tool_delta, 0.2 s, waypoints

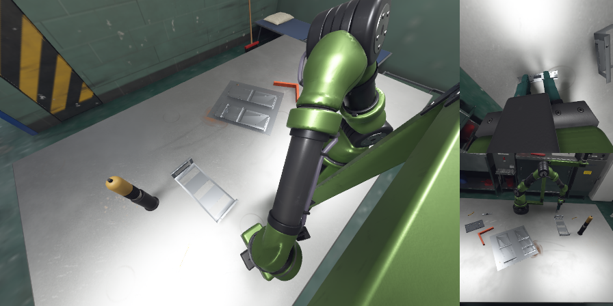R 70 496 -3, 0 100 0, -50 0 86, 30. Camera 531, 0 85 52, 100 0 0

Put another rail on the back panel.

R497499509
